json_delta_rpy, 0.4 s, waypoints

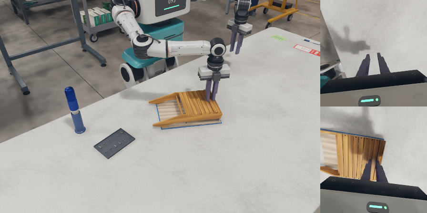R 553 -99 77, 1 0 -100, 50 87 1, 16. L 369 291 123, -1 0 -100, 100 0 -1, 29. Base. Camera 1158 -874 809, -61 48 -63, 62 78 0

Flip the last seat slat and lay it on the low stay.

{"right": {"position": {"x": -0.3, "y": -0.4, "z": -0.1}, "rotation": {"roll": 0.0, "pitch": 0.0, "yaw": 0.2}, "grip": 0.24}}
